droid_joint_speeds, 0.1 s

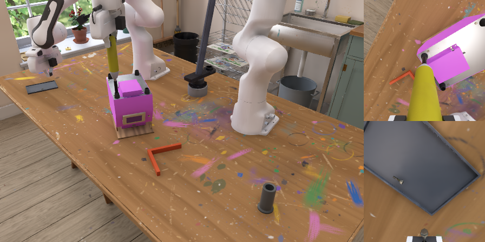R joints 20 26 -41 135 43 34 -173, 511 -558 80, 2 10 -100, -89 -45 -6, 2. L joints 20 -6 13 116 1 70 -23, 501 68 398, 1 0 -100, -83 -56 -1, 33. Camera 1031 974 735, -58 -61 -54, -73 69 0

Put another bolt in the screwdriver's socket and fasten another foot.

[0.20, -0.28, -0.12, 0.04, 0.25, 0.48, 1.69, 0.95, -0.01, 0.02, -0.01, -0.02, -0.01, 0.00, -0.01, 1.00]
